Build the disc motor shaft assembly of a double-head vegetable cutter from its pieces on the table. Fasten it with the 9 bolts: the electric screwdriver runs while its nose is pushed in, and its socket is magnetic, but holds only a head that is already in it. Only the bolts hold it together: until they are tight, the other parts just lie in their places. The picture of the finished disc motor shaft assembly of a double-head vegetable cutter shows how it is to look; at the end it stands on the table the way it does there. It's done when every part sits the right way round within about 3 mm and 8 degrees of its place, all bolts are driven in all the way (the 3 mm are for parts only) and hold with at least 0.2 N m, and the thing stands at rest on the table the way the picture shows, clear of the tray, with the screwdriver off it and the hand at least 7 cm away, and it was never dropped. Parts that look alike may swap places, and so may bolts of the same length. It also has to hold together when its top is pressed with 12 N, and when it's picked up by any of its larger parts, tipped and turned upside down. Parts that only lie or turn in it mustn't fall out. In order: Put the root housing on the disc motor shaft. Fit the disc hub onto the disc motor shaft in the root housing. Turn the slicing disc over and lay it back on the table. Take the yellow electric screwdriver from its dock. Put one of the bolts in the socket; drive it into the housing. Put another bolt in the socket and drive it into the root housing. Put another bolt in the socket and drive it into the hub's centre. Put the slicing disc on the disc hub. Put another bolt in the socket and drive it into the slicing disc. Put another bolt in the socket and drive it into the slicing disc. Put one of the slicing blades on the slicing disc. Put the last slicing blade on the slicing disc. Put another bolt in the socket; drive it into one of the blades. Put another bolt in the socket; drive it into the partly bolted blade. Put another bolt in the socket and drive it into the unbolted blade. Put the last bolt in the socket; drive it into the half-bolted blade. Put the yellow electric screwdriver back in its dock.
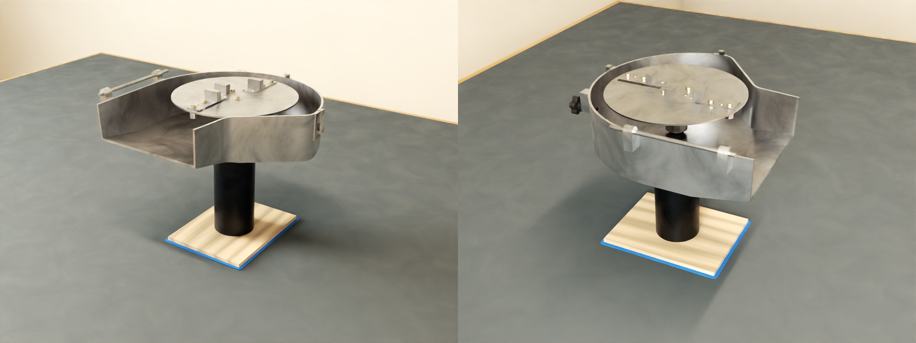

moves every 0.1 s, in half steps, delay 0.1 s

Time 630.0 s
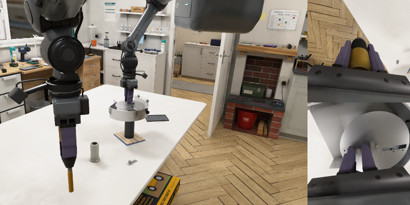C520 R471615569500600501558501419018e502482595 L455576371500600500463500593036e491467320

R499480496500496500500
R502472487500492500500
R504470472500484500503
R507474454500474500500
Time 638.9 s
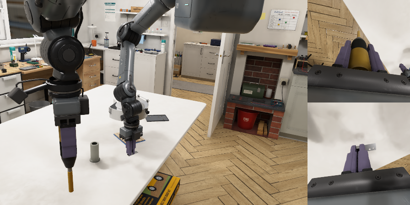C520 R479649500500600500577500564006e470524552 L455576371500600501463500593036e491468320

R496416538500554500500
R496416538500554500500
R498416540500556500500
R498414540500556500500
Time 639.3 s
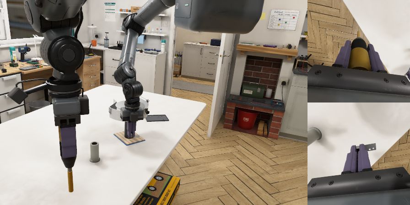C520 R479631509499600500596501529006e474513568 L455576371500600501463500593036e492468320

R496418541500556500500
R496426547499556499500
R496438555500556497500
R493456568501556499500
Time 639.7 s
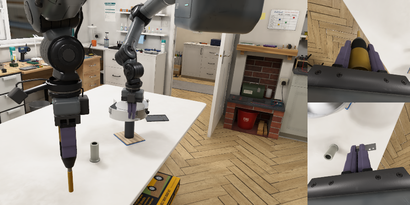C520 R479612518499600500599501487006e483501582 L455576371500600500463500593036e492468320

R493472576500556500500
R495486585500556500500
R492496587500554500500
R492504585500548500500
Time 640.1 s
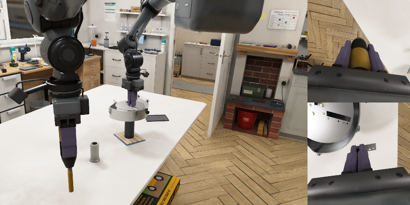C520 R478605535499600501584501446006e495490592 L455576371500600501463500593036e492468320

R494510575500542500500
R496514555500532500500
R497514535499520501500
R499514517500510500500
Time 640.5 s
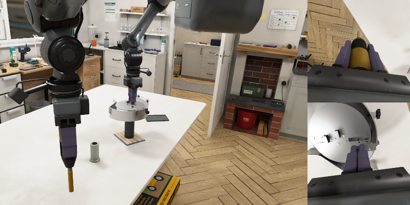C520 R477607551500600501563501422006e503483595 L455576371500600501463500593036e492468320

R501512507
hold
hold
hold
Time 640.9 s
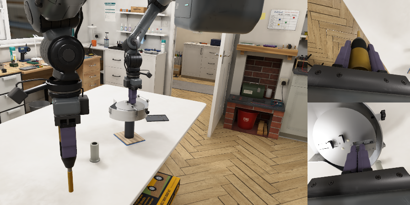C520 R477610553500600501559501419006e503484595 L455576371500600500463500593036e491468320

hold
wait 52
R500502500
R500506500
R499512499500500503500
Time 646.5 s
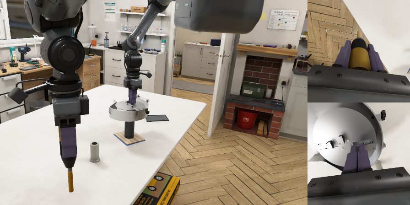C520 R477610553500600501559501419006e503484595 L455576371500600500463500593036e491468320

R500516497
R501516499
R500512500499498501500
R500506500
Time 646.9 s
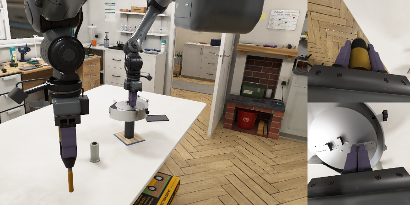C520 R477613553498600500559501419006e502485595 L455576371500600500463500593036e491468320

R500504500500500500500
hold
hold
R500502500
hold
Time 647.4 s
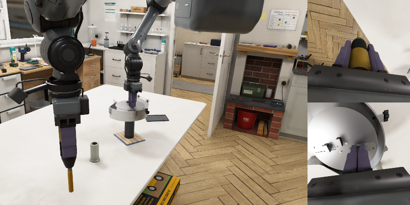C520 R477614553498600500560501420006e502486595 L455576371500600500463500593036e491468320

hold
R500502500
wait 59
R499502499500500500514
R499502499500500500512
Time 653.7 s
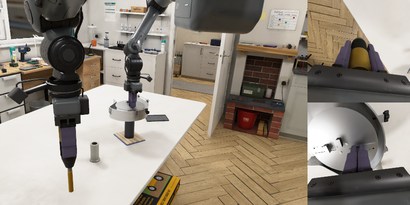C520 R477614553498600500560501420006e502486595 L455576371500600500463500593036e491468320

hold
hold
hold
R500500500
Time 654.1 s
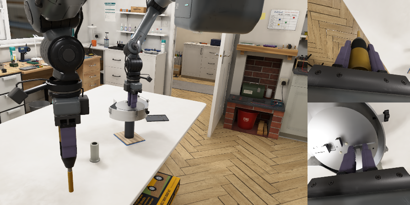C520 R477615553498600500560501420018e501486595 L455576371500600500463500593036e491468320

hold
hold
hold
hold
hold
hold
hold
hold
R500500500
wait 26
R500496500 L497496503
R500490500 L491494511
R497480500500496500500 L482492522
R493472495500490500500 L470488535
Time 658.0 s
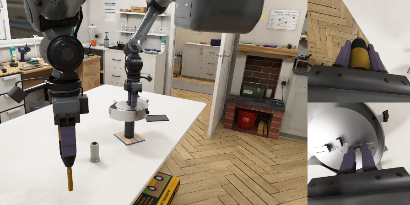C520 R477614553498600500560501420018e502486595 L454575372500600500463500593036e490467321

R488470487500480500491 L460484549
R483472475500466500500 L451482560
R476478468501452499500e475504493 L445480568500502500500
R468486459503440500500 L444478572
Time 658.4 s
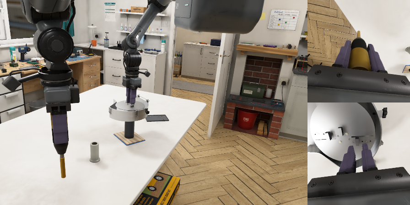C520 R475607550498600500572501430018e502484595 L446572382501600500463500593036e480467329

R463492453501432501500 L442476570
R467496451501428499500 L444478569e450488567
R464494451501428499500 L444478569
R463494453500428500500 L441478569
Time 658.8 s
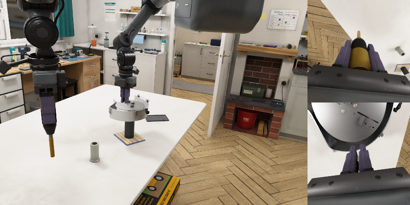C520 R467605540498600500597502475009e493488592 L433568398501600500463500593036e468465344

R466496453500428500500 L444480569
R466496453501430499500 L444480569501502501500
R466496456500434500500e449512470 L444478569
R471496462500442500500 L442480568e473492583
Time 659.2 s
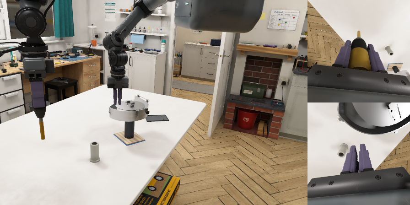C520 R459604530499600500595501530009e483492585 L420564414501600501464500593036e459464360

R480494472500456500500e470504479 L448482565
R484496479500470500500 L453484555
R495500488501482499500 L467492541
R496498493500494500500 L474488528
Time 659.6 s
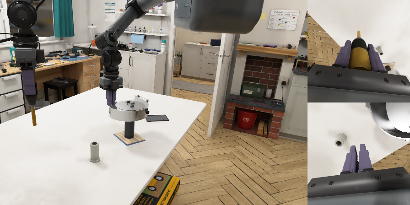C520 R453603523499600500579501561009e476493581 L409561428501600501464500593036e454464377

L485494516
hold
hold
L499496499
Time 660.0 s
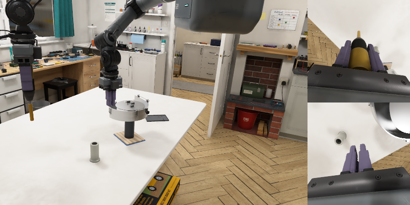C520 R453603522500600500577500563009e475493580 L405559432500600501464499593036e453464383

hold
hold
B500497497
B499488489
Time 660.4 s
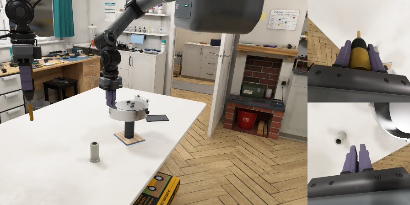C520 R453603522499600500577501563009e475493580 L405559432500600501464499593036e453464383

B498477478
B497466468
B496457459
B494449451
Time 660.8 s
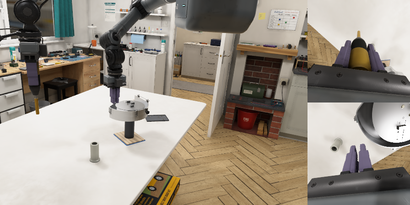C520 R457603536499600500581500558009e482493593 L404559450500600501470499595036e449464397

B493443445
B493439442
B493436440
B492436439
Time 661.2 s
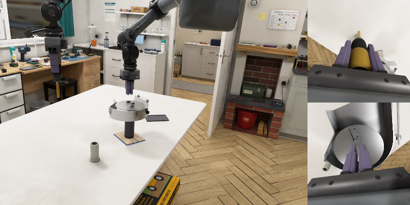C520 R473603575499600500590500544009e507493626 L406559498500600501487499599036e442464439

B492439441
B493443445
L499498496499500501500 B494449451
L499498499 B496457458
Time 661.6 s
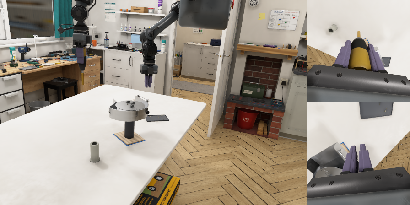C520 R497603613500600500596500527009e540493657 L417559550501600501505499600036e442464485

R500500497 B497466467
B498476477
B499487487
hold
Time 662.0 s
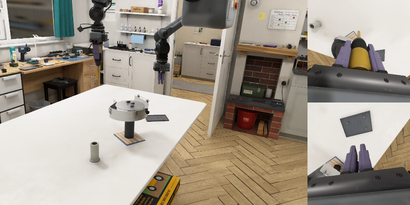C520 R515603633499600500599501517009e562493672 L428559578500600500516500599036e446464512

hold
hold
hold
hold
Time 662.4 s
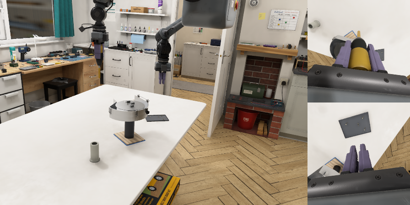C520 R515603633499600500599501516009e564493672 L429559579500600500516500599036e446464513

hold
hold
hold
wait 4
R500508500
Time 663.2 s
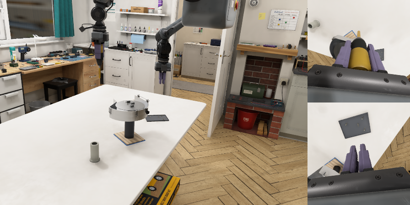C520 R515603634499600500599501516009e564493673 L429559580500600500516500599036e446464513

R500518500
R499534499
R499550499
R499566499
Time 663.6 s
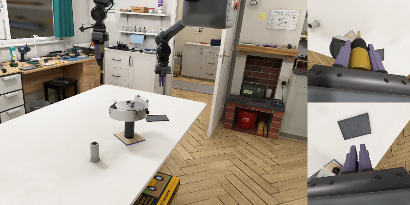C520 R515609634500600500599500516009e563495672 L429559580500600500516500599036e446464513

R500580497
R500586497
R501588499
R501586501e474542475
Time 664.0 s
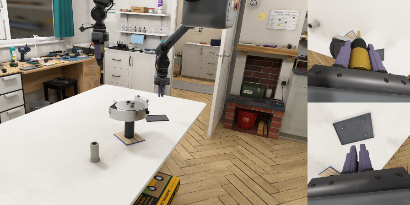C520 R515627633500600500599500516009e558504668 L429559580500600500516500599036e446464513

R500584500
R500578500
R501572499
R500558500
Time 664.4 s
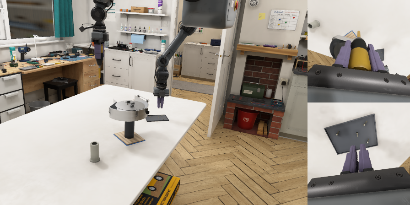C520 R516645633500600500599500516009e553515661 L429559580500600500516500599036e446464513

R499544499
R500530500
R500518500
R499508501
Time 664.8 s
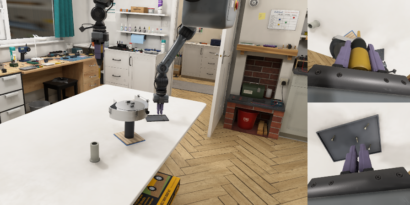C520 R516655633500600500599500516009e550521656 L429559580500600500516500599036e446464513

R499502501
hold
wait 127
R500502500
R499508501 L499502499
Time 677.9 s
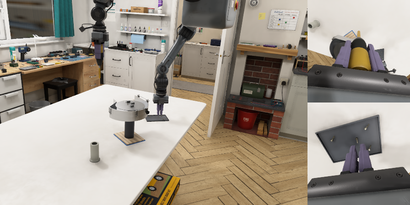C520 R516655633500600500599500516009e550522655 L429559580500600500516500599036e446464513

R497516500 L500506497
R497524500 L500506497
R499526499 L500506497
R500520500 L499506499
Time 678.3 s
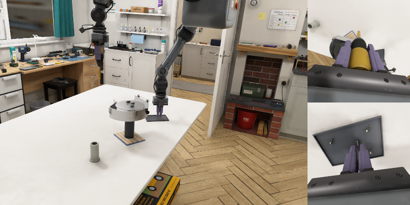C520 R515659633500600500599500516009e549524653 L429561579500600500516500599036e446465513

R499514501 L499506499
R499510501
R500506500
R501504501 L500498500
